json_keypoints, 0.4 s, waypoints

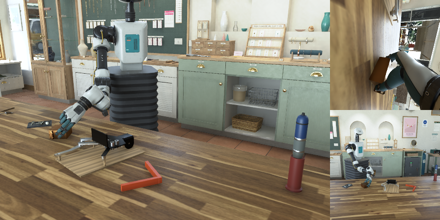R 583 -391 26, -16 -69 -71, 97 -23 0, 81, tips 15 -1 125, 24 98 126, 6 92 125, -10 41 56, -22 42 51. Base. Camera 1915 -212 474, -94 21 -27, 22 98 0
{"arm": {"points": [601.9, -307.7, 110.3, 533.7, -379.1, 25.4, 631.9, -402.1, 25.9], "thumb": [15.1, -1.0, 125.2], "index": [23.7, 98.4, 126.4], "middle": [6.3, 91.5, 125.3], "ring": [-10.1, 41.4, 56.3], "little": [-21.9, 41.6, 51.0]}, "base": [0.0, 0.0, 0.000]}

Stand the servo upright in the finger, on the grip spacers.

{"arm": {"points": [601.2, -327.5, 139.7, 540.6, -385.3, 43.7, 622.5, -409.0, 44.2], "thumb": [15.6, 35.8, 124.2], "index": [22.9, 86.0, 128.6], "middle": [5.8, 70.4, 122.2], "ring": [-10.5, 43.0, 55.7], "little": [-22.1, 41.9, 50.5]}, "base": [-0.1, -0.1, 0.000]}
